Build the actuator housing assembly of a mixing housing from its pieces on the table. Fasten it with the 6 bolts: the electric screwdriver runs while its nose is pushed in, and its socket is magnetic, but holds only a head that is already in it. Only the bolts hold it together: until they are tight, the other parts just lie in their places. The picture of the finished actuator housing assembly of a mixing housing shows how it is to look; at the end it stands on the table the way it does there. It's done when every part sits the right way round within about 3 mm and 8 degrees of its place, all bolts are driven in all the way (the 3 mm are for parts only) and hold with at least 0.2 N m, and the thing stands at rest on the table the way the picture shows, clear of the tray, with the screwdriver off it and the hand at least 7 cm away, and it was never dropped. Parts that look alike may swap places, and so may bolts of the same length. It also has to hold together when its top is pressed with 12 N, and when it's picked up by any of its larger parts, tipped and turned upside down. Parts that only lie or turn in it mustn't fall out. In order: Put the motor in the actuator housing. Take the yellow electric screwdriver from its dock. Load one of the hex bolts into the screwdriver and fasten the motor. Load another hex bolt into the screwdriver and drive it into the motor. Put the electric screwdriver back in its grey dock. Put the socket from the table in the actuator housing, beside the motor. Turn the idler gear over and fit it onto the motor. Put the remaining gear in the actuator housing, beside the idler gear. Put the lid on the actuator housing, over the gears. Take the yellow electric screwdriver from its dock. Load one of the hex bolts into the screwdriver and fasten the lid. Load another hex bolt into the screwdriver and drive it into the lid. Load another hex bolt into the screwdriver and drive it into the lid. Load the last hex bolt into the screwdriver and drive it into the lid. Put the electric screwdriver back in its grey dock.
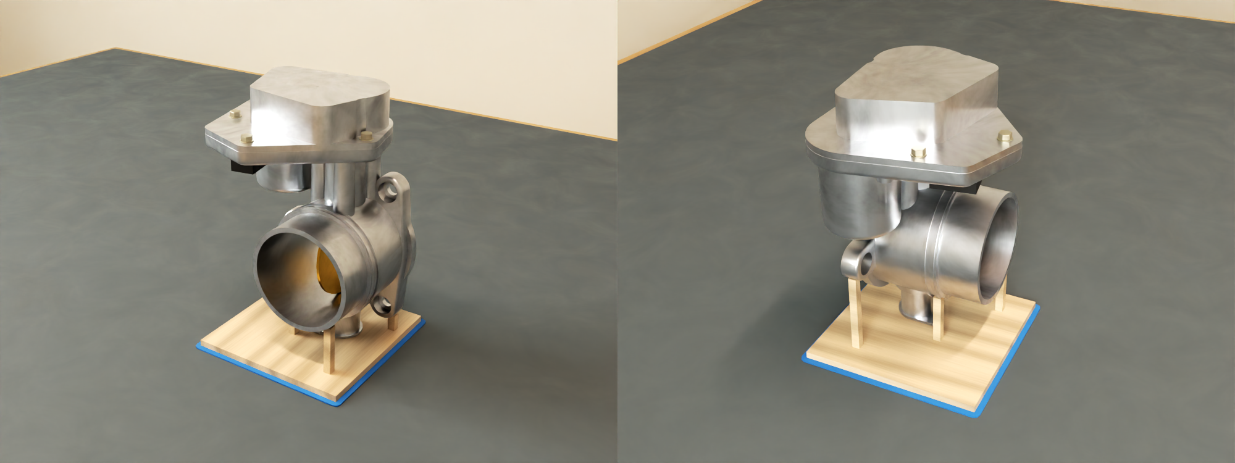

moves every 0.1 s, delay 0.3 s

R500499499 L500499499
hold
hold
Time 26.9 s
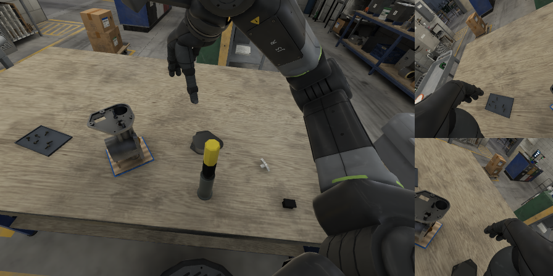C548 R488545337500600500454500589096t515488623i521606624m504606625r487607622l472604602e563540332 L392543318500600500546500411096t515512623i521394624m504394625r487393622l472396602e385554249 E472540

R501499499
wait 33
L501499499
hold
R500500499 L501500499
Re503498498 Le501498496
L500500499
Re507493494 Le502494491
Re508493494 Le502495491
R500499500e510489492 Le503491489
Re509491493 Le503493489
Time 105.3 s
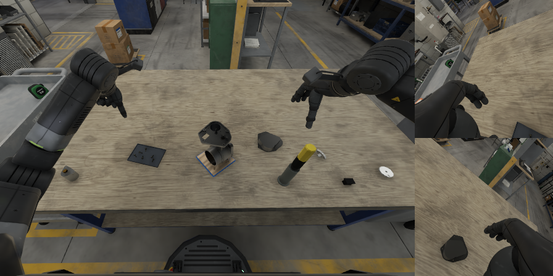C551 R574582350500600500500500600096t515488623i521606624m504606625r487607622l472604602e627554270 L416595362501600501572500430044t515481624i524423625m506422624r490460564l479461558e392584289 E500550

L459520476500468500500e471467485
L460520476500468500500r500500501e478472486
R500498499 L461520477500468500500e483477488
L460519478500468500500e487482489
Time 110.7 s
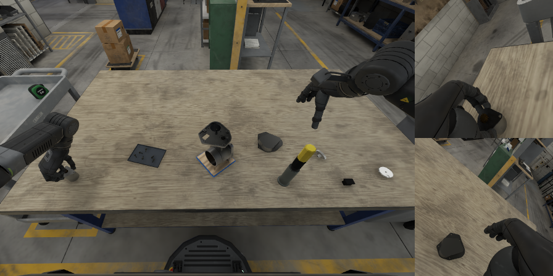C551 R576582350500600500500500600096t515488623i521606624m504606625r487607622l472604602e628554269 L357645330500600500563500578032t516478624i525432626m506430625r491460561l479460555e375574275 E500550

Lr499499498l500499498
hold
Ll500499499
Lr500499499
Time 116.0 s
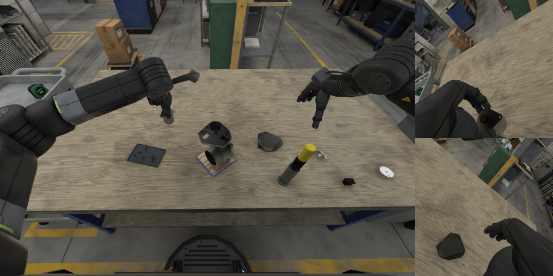C551 R576582349500600500500500600096t515488623i521606624m504606625r487607622l472604602e628554268 L466596367499600500526500403032t514478624i524431626m506430625r490457556l478458551e402559307 E500550

L556491494500530499500
L556495493500530499500e527498510
L552501492500528500500
L541512493501523500500
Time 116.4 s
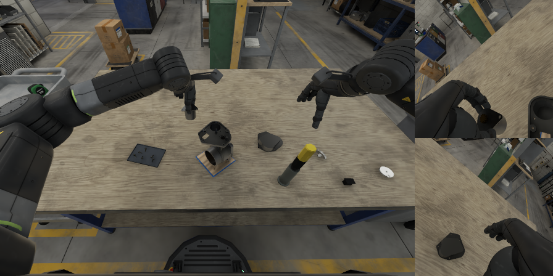C551 R576582349500600500500500600096t515488623i521606624m504606625r487607622l472604602e628554268 L487592366500600500486500401032t515478624i524431626m506430625r490457556l478458551e412557312 E500550

L527522494500517499500
L512524496500509499500
L502519497
L498510498
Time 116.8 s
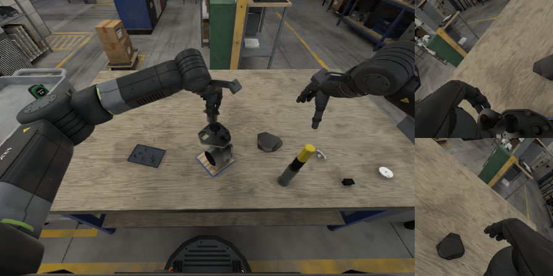C551 R576583349500600500500500600096t515488623i521606624m504606625r487607622l472604602e627554268 L504597364500600500455500410032t515478624i524431626m506430625r490457556l478458551e420559314 E500550

hold
hold
hold
hold
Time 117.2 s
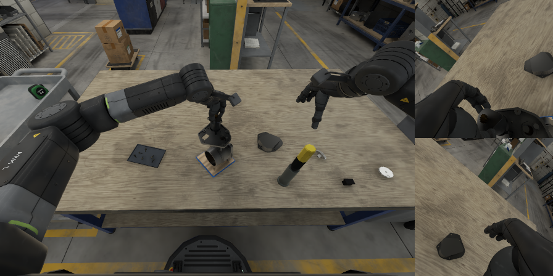C551 R576582349500600500500500600096t515488623i521606624m504606625r487607622l472604602e628554268 L506602364500600500453500412032t515478624i524431626m506430625r490457556l478458551e420563313 E500550

Lt504468489
Lm500515494
hold
hold
hold
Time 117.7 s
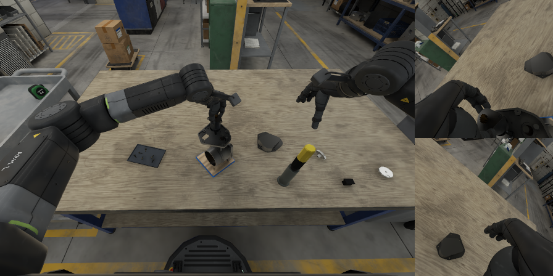C551 R576583349500600500500500600096t515488623i521606624m504606625r487607622l472604602e628554268 L506602364500600500453500412032t515478624i524431626m507430625r490457556l478458551e420563313 E500550

hold
hold
hold
hold
hold
hold
hold
hold
Lt504468489
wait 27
L500498500499500500500
L500499500498499501500
L501499501496498503500
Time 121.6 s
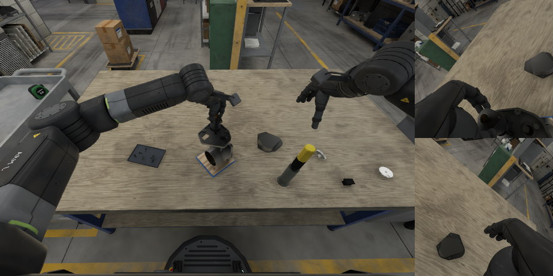C551 R576583349500600500500500600096t515488623i521606624m504606625r487607622l472604602e628554268 L506602364500600500453500412032t515478624i524431626m507430625r490457556l478458551e420563313 E500550

L500500501495498503500
L500500502495498503500
L500500501496498503500
hold
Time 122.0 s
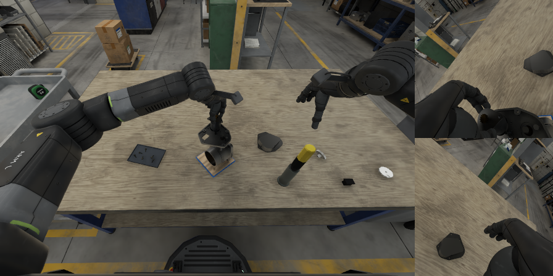C551 R576583349500600500500500600096t515488623i521606624m504606625r487607622l472604602e628554268 L506603364498600495455494411032t516478624i524431626m507430625r490457556l478458551e423562314 E500550

L499498499499500501500
hold
L499497499
hold
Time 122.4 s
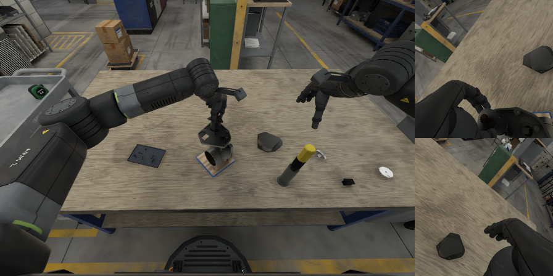C551 R576583349500600500500500600096t515488623i521606624m504606625r487607622l472604602e628554268 L506604365495599491457490410032t516478624i524431626m507430625r490457556l478458551e425561315 E500550

hold
Lt503470490m499514495
L499499498t503473492i498516495m499513496
L499500498t502475493i498515496m499512496
L499501499t502476493i498514496m500511496
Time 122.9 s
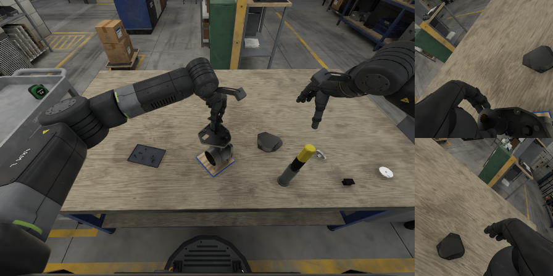C551 R576583349500600500500500600096t515488623i521606624m504606625r487607622l472604602e628554268 L506604365495599491456490411032t516478624i524431626m506430625r490457556l478458551e425561315 E500550

L499499501t502477494m500510496
Lt502478494i498513496e501497501
L500498500t502479495
L499499499501500499500m500509497
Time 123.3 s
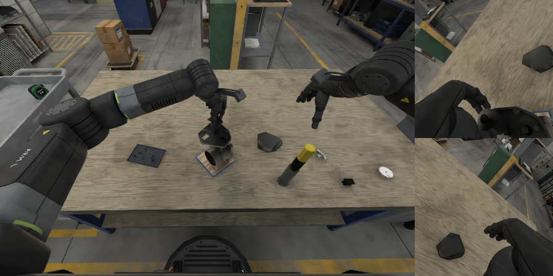C551 R576583349500600500500500600096t515488623i521606624m504606625r487607622l472604602e628554268 L506605365495599491456490411032t516478624i524431626m506430625r490457556l478458551e425562315 E500550

L499500498503500498500i499512497
L498501497504500498500
L498502497505500497500m500508497
L497502497505500497500t501479495i498511497
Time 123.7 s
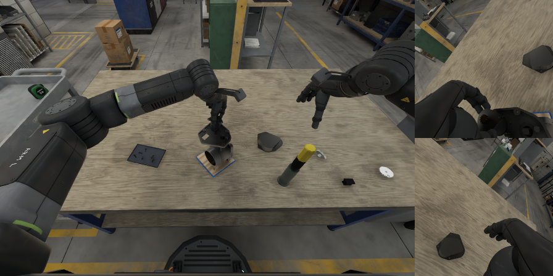C551 R576582349500600500500500600096t515488623i521606624m504606625r487607622l472604602e628554268 L506605365495600492456490411032t515479625i524432626m506431625r490457556l478458551e425561315 E500550

L497503497504500497500
L498502497503500498500
L498503498502500499500
L499502498t502479495
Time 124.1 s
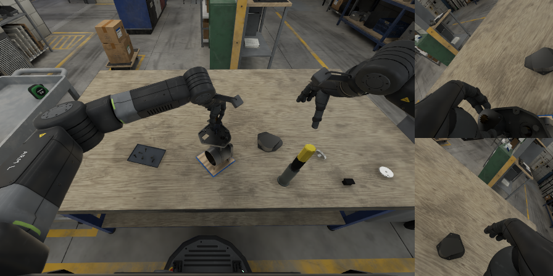C551 R576582349500600500500500600096t515488623i521606624m504606625r487607622l472604602e628554269 L506607364499600498456498410032t515479625i524432626m506431625r490457556l478458551e422564314 E500550

L499503499
L499503499
L499504499
L499504498
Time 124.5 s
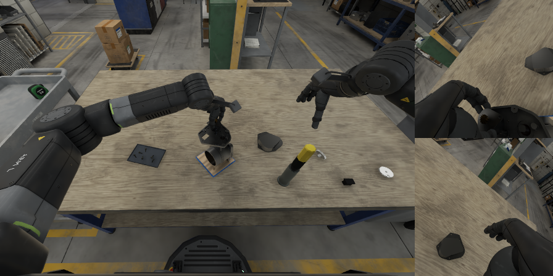C551 R576582349500600500500500600096t515488623i521606624m504606625r487607622l472604602e628554268 L505608364500600500456500410032t515479625i524432626m506431625r490457556l478458551e421565313 E500550

L500504499
L500503499
L499502499
L499501499
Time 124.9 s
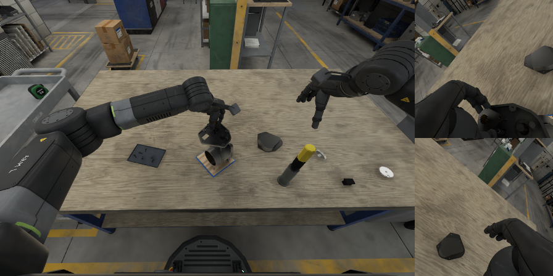C551 R576582349500600500500500600096t515488623i521606624m504606625r487607622l472604602e628554268 L506611364500600500456500410032t515479625i524432626m506431625r490457556l478458551e421567312 E500550

hold
hold
hold
L499498499500500500500
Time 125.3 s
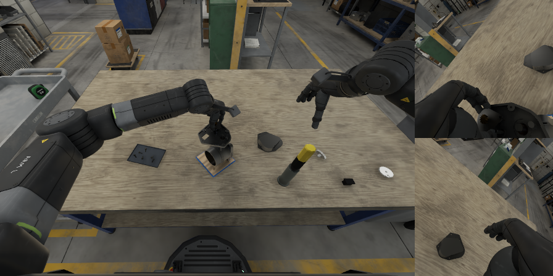C551 R576582350500600500500500600096t515488623i521606624m504606625r487607622l472604602e628554269 L506612364500600500456500410032t515479625i524432626m506431625r490457556l478458551e421567313 E500550

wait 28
Lm500508498
hold
hold
hold
hold
hold
hold
hold
Lm500508497
hold
hold
hold
hold
hold
hold
hold
hold
Lt503479495
Lt502480495
L499499499t501490498i499505499m500504499
Lt499500500i500499500m500499500
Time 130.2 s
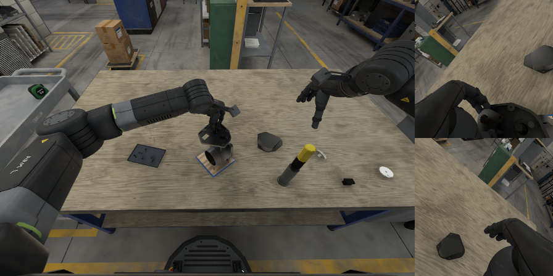C551 R576582349500600500500500600096t515488623i521606624m504606625r487607622l472604602e628554269 L506612364500600500456500410032t515479625i524432626m506430625r490457556l478458551e421567312 E500550

Lt500501500
Lt500501500i500498500m500498500
Lt500505500i500492500m500494500r500501504l500501501
Lt500503500l501502505
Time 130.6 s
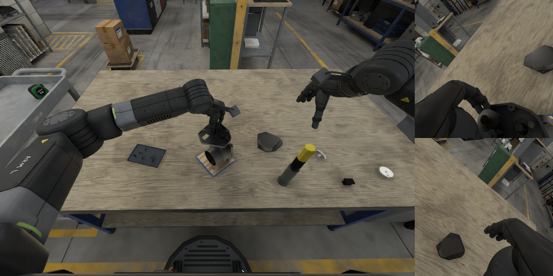C551 R576582350500600500500500600096t515488623i521606624m504606625r487607622l472604602e628554269 L506612364500600500456500410033t515479625i524432626m506430625r490457556l478458551e421567313 E500550

Lr500503504l500501504
Lr500501505l500501503
Lr500501505l501502503
Lr500499503
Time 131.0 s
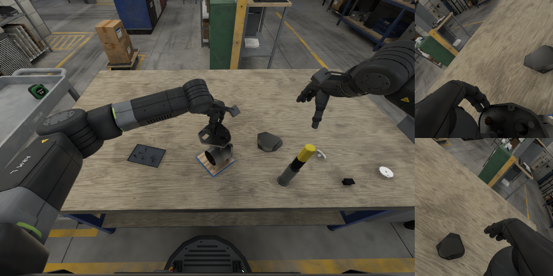C551 R576582350500600500500500600096t515488623i521606624m504606625r487607622l472604602e628554269 L506612364500600500456500410043t515483625i524424626m506425625r490458560l478460554e421567313 E500550

Li500501500r500500502l501501502
hold
Lr500500501l500499501
hold
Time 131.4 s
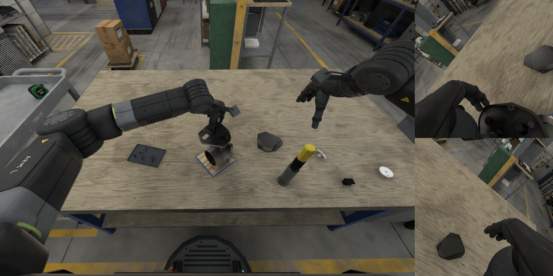C551 R576582350500600500500500600096t515488623i521606624m504606625r487607622l472604602e628554269 L506612364500600500456500410043t515483625i524424626m506424625r490460566l479462558e421567313 E500550

Ll500499501
Ll500500501
Lt500501500i500498500m500499500l500500501
Lm500498500
hold
Lt500501500
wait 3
L499494499
L499487499
L499478499
L498472500
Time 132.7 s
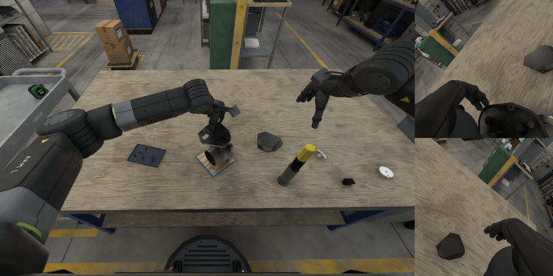C551 R576582350500600500500500600096t515488623i521606624m504606625r487607622l472604602e628554269 L506612364500600500456500410046t515484625i524423626m506422625r490460566l479461560e421567313 E500550

L498472499
L499476499
L499486499
hold
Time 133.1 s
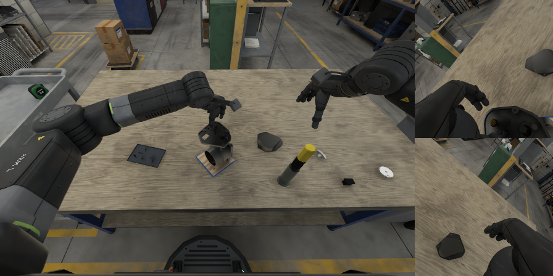C551 R576582350500600500500500600096t515488623i521606624m504606625r487607622l472604602e628554269 L505604364500600500456500410046t515484625i524423626m506422625r490460566l479461560e421563314 E500550

L499498499
hold
hold
hold
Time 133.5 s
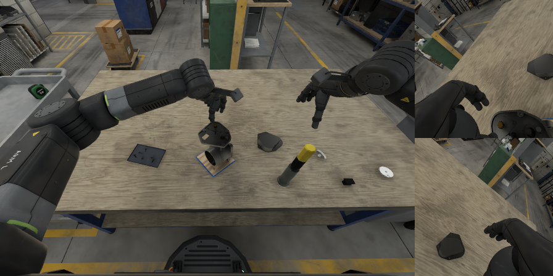C551 R576582350500600500500500600096t515488623i521606624m504606625r487607622l472604602e628554269 L505599364500600500456500410046t515484625i524423626m506422625r490460566l479461560e421561314 E500550

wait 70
Lt500503500i499496500m500503499
Lt500511501i497487501m499517490
Lt500520500i495482501m499531471
Lt500523498i494479498m500528461
Lt500517498i494485497m501513466
Lm501503479
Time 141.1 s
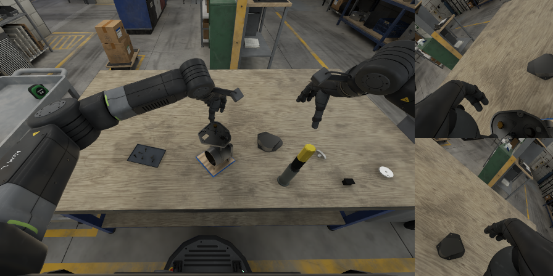C551 R576582350500600500500500600096t515488623i521606624m504606625r487607622l472604602e628554269 L505599364500600500456500410052t515491625i522413627m505435618r490460566l479461560e421561314 E500550

Lm501501491
Lm500501496
hold
hold
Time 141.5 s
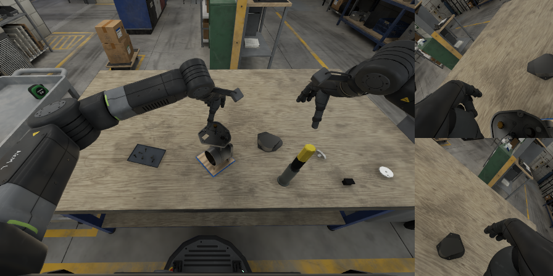C551 R576582350500600500500500600096t515488623i521606624m504606625r487607622l472604602e628554269 L505599364500600500456500410072t515512623i515394624m506456577r490460566l479461560e421561314 E500550

hold
hold
hold
hold
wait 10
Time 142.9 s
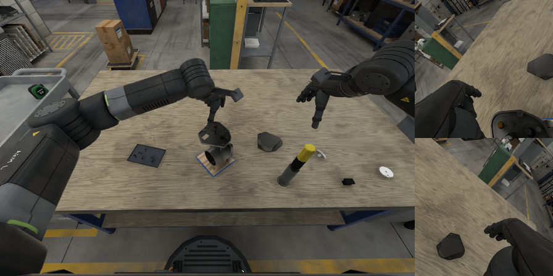C551 R576582350500600500500500600096t515488623i521606624m504606625r487607622l472604602e628554269 L506599364500600500456500410071t515512623i515394624m506457574r490460566l479461560e421561314 E500550

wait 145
Lt500495502i500502501
L498504499500499500500t500489502i500507502
L496511500500498500500t500486501i500511501
L496519499500497500500i500512501
L498523499500497499500i500511494
L499523499i500512487
L499518499t500500497i501512483e501507498
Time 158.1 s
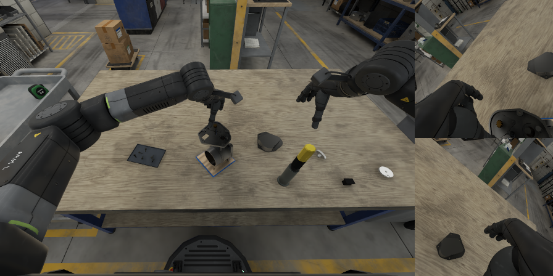C551 R576582350500600500500500600096t515488623i521606624m504606625r487607622l472604602e628554269 L505603364500600500458500409052t515498626i515406625m506457574r490460566l479461560e420563313 E500550

L499511499501499500500t500495493i501510488
Lt501489485i501510495
Lt501490484
Lt501490489i501505500
